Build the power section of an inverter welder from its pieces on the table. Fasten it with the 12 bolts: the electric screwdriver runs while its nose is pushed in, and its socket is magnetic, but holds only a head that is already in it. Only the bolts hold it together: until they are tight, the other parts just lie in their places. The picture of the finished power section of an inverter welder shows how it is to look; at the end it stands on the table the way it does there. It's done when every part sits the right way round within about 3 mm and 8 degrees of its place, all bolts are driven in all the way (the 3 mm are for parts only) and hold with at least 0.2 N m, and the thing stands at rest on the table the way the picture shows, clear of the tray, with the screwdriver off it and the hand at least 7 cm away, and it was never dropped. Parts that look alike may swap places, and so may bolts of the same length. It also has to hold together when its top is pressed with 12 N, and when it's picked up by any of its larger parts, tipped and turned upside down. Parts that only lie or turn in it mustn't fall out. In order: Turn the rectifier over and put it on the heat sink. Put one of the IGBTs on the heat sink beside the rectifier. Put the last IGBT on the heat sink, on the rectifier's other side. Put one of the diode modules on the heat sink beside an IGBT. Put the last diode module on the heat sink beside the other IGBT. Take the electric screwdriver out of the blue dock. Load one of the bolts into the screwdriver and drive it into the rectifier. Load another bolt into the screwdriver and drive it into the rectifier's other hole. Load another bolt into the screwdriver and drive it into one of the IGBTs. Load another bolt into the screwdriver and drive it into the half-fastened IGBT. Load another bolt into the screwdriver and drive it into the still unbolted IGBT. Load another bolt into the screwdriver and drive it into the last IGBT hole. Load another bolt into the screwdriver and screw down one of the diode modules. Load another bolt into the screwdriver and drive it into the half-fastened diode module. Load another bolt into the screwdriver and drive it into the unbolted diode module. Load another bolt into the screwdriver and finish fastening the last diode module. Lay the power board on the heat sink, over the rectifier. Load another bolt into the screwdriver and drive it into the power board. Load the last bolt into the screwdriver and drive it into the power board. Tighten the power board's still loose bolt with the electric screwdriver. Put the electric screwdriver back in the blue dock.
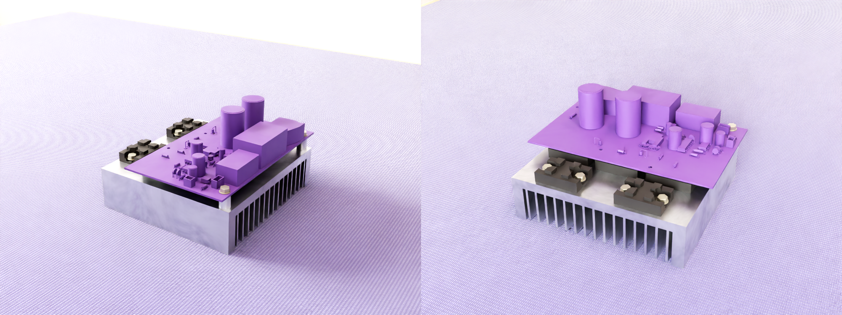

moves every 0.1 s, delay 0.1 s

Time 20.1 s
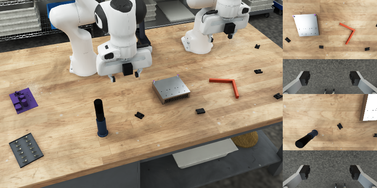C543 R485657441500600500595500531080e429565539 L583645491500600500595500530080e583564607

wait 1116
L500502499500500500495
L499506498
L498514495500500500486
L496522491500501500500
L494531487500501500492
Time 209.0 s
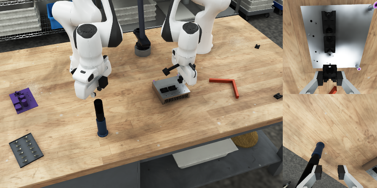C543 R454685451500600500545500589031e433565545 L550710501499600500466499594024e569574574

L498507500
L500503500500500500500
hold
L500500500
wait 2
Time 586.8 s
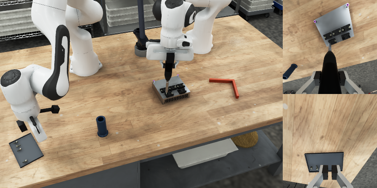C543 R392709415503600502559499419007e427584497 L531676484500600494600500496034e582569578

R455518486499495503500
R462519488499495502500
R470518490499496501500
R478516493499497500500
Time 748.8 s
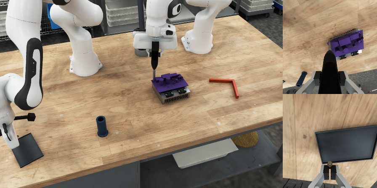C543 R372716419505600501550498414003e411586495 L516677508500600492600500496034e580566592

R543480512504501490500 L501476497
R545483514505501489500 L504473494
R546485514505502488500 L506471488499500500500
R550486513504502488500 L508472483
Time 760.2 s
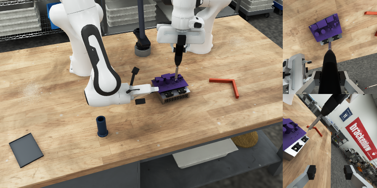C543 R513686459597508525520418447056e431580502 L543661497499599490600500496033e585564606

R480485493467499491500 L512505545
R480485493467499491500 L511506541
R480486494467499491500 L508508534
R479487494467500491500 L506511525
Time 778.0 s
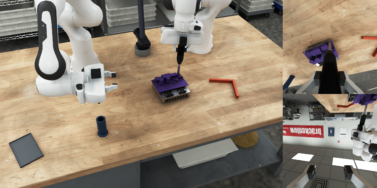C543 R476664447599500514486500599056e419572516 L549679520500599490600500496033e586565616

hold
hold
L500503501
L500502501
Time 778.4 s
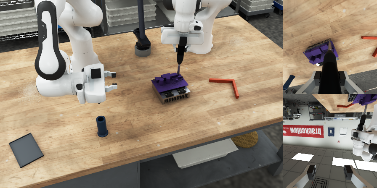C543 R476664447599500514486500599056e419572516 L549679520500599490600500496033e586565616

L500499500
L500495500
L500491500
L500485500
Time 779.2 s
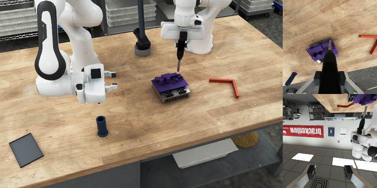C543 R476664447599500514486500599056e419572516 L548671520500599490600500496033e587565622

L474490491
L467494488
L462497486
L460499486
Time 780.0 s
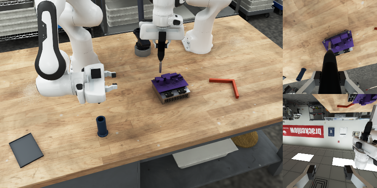C543 R476664447599500514486500599056e419571516 L521668510500600490600499496033e581565601

L488510495500500501500
L495510498
L499509499
L500506500
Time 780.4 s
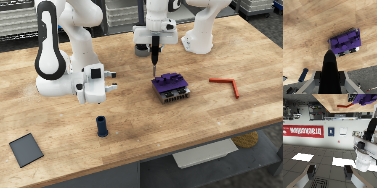C543 R476664447599500514486500599056e419571516 L516672509500600490600500496033e580565595

L500503500
hold
hold
hold
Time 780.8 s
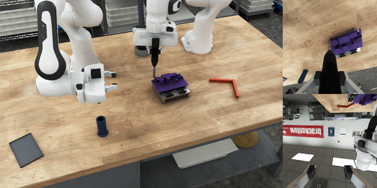C543 R476664447599500514486500599056e419572516 L516674508499600490600500496033e580565594

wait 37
L500500500
L500501500
L500502500
L500504499
L500505499
L500505500
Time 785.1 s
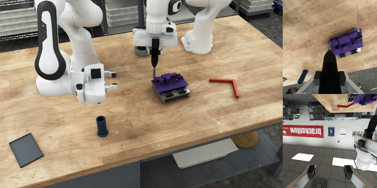C543 R476664447599500514486500599056e419572516 L516675508499600490600500496033e580566593

L500503501
L500503500
L500504500
L500504500
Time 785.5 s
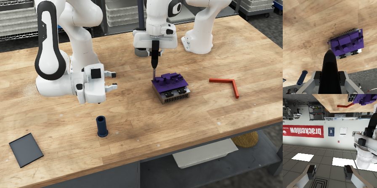C543 R476664447599500514486500599056e419572516 L516677508499600490600500496033e580566592

L500505501
L500505500
L500505500
L501505500
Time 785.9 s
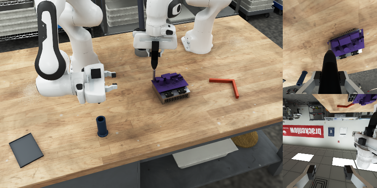C543 R476664447599500514486500599056e419572516 L516678508500600490600500496033e580566591

L501505500
L500504500
L500504500
L500505501
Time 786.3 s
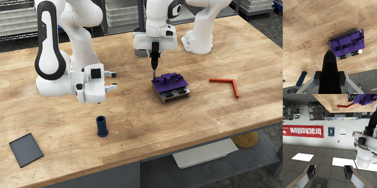C543 R476664447599500514486500599056e419572516 L516679508500600491600500496033e580566590

hold
hold
L500504501
hold
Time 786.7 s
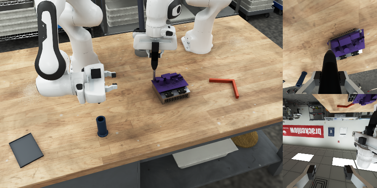C543 R476664447599500514486500599056e419572516 L516679508500600490600500496033e580566590

hold
hold
hold
hold
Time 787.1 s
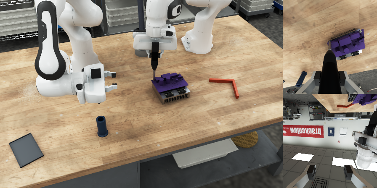C543 R476664447599500514486500599056e419572516 L516679508500600490600500496033e580566590

hold
hold
hold
hold
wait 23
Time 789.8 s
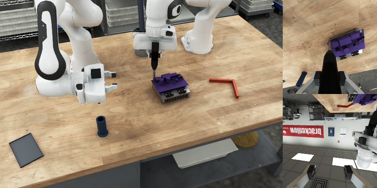C543 R476664447599500514486500599056e419572516 L516679508500600490600500496033e580566590

hold
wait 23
R501501500
R505501502 L500502500
R511502505500501500500 L500500500
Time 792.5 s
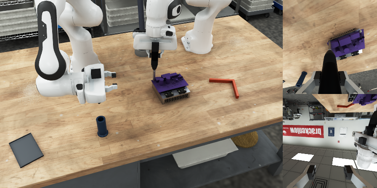C543 R477664447599500514486500599056e419572516 L516679508500600490600500496033e580566590

R519503508500502500500 L500497500
R527505511500503501500 L500493500
R535505515500504501500 L501487500
R541505517500504500500 L500479499
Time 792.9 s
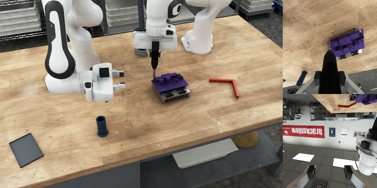C543 R487666452600500510490500600056e422570518 L516676508499600490600500496033e580566593

R544506518500504500500 L500476498
R545506518500504500500 L502476494
R544505517500505500500 L504476489
R539506516501505501500 L506477483
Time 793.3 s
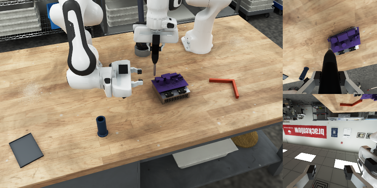C543 R506668459600500504496500600056e428570521 L517667506499599490600500496033e581565597

R532506514500504501500 L508478476500499500500
R524505511 L510481468
R517503507500502500500 L511486462500499500500
R510501503 L512491458
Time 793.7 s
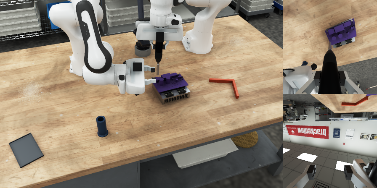C543 R516670464600500500500500600056e432570521 L521659493500600490600500497033e581566592

R504501501 L513496456500499500500
L513501455
L513506456499499500500
L512508459499499500500
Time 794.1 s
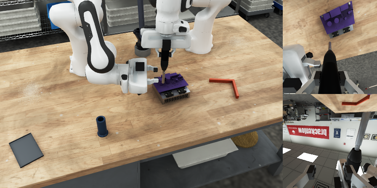C543 R517670464600500500500500600056e432570521 L526659475500600491600500498033e583569578

L510509466
L506508475499499501500
L503506485
L502503492
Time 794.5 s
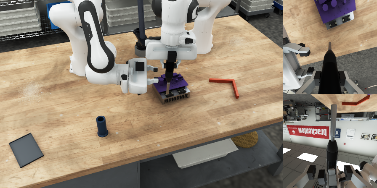C543 R517670464600500500500500600056e432570521 L530662464500600490600500499033e583573569

L500501497
hold
L499498500
hold
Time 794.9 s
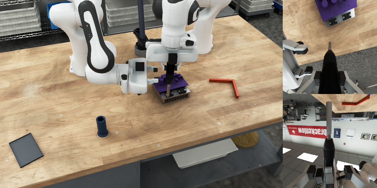C543 R517670464600500500500500600056e432570521 L530663463500599490600500499033e583574568

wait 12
R502500500500500500503
R504500500
R509500499500500500496
R515500498
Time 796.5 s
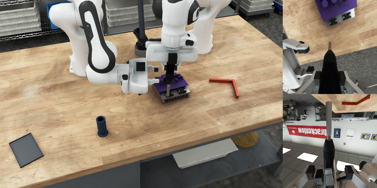C543 R519670464600500500500500600059e433570520 L530663463500599490600500499033e583574568

R520501499500500500489
R523502499
R522502499
R518500500
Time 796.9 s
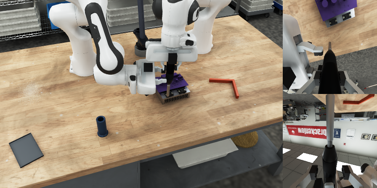C543 R528671463600500500500500600048e435572517 L530663463500599490600500499033e583574568

R513500500
R508500501
R503500500501500500503
hold
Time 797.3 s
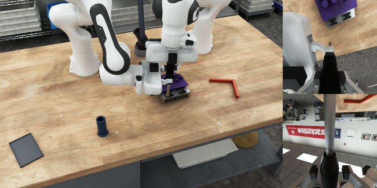C543 R532671464600500500500500600051e436573516 L530663463500599490600500499033e583574568

R500500499500500500495
hold
R500500500500500500460
R500500500500500500460
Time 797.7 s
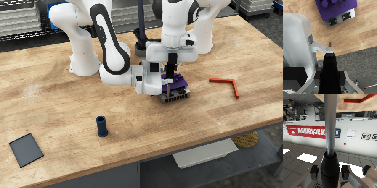C543 R532671463600500500500500600033e436573516 L530663463500599490600500499033e583574568

R500500500500500500467
L500500500
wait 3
L500499500500500499500
hold
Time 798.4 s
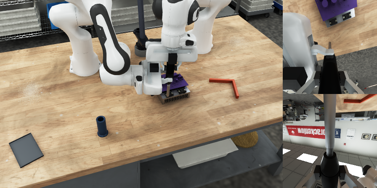C543 R532671463600500500500500600033e436573516 L530663463500599490600500499033e583574568

hold
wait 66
L500500500500500500523
hold
hold
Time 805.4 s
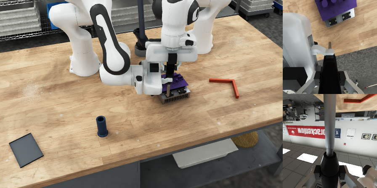C543 R532671463600500500500500600033e436573516 L530663463500599490600500499046e583574568

hold
L499499501
L500496500
L500492500
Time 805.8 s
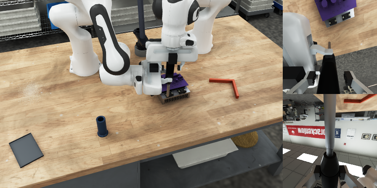C543 R532671463600500500500500600033e436573516 L530663463500599490600500499056e583574568

R501500500500500500500 L499486500
R500501500 L500481501
R497502499 L503477502
R493502498 L507476503
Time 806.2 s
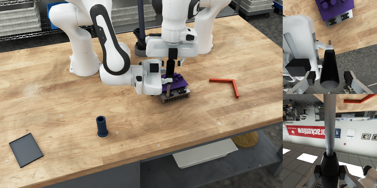C543 R532672463600500500500500600033e436573516 L530655463500599490600500499056e583572571

R487501495 L512479505
R481499492 L519486508501500500500
R472499489 L526494510
R465499487500501500500 L532500513501500500500
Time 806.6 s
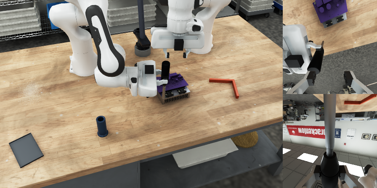C543 R524672460600500500500500600033e434573516 L537649466500599490600500499056e585569578

R460498484 L537505516502500500500
R458497482 L539507518
R455498481500500500500 L542509519
R454498481 L544511519501499500500
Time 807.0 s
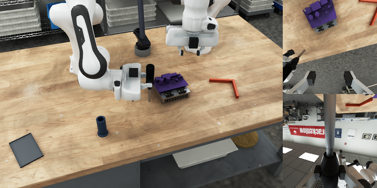C543 R506671453600500498502500600033e429572516 L554652473500600491600500499056e586566588

R454496481 L544512519502499500500
R454496480500501500500 L543513519
R453496480 L543513519502500499500
R452496480 L543513520
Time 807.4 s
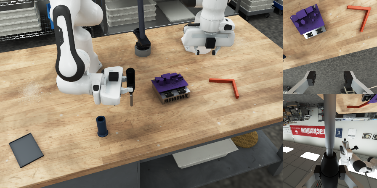C543 R487670445600501497503500600033e423572515 L572657482500600493600500499056e588564596

R452497480 L543513520502500499500
R454498481 L543513520
R459501483500501499500 L544514519
R465502485 L544513519501499500500
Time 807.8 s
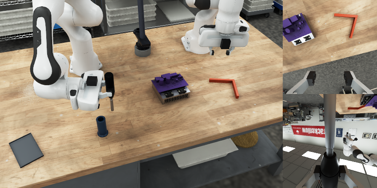C543 R470669438600501497503500600033e418573513 L588662489500600495600500499056e588564600

R473504489 L542514519502500500500
R482504492 L542514518502500500500
R491505496 L543515518
R497504498 L543516517501499499500
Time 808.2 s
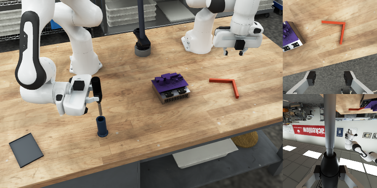C543 R460671434600500497503500600033e414576508 L608669498499600497600500499056e591564604

R499502499 L541518517502499499500
L539520517
L534521515
L527520512
